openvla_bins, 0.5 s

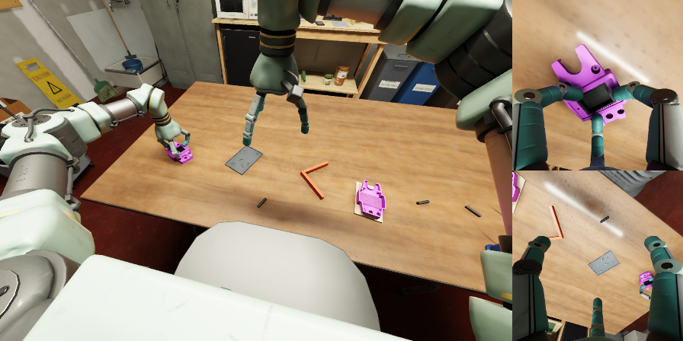R 35 -114 414, 0 63 77, -98 -17 14, 142, tips 0 -82 147, 71 41 147, -71 41 147. L -340 -91 749, 1 60 80, 66 -60 44, 45, tips 0 31 133, 26 -16 132, -26 -16 132. Base. Camera 549, 0 -63 -78

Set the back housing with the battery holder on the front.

128 128 128 128 128 128 255 128 128 128 128 128 128 128 128 128 128 123 123 128 128 128 87 128 128 128 127 129 128 128 128 128 128 128 128
